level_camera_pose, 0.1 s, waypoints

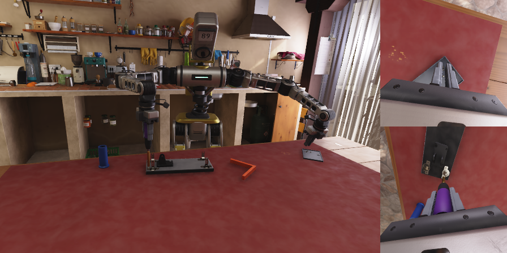R -173 339 961, 0 100 0, 61 0 -79, 30. L 691 463 1266, -14 91 39, 95 1 31, 9. Base. Camera 1274, 1 29 96, 100 -3 0
R457585490500600500561500421030 L673616567486591539595501531009 B500500500

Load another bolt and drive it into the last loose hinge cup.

R457584490500600500561500421000 L673618567486591539596502530009
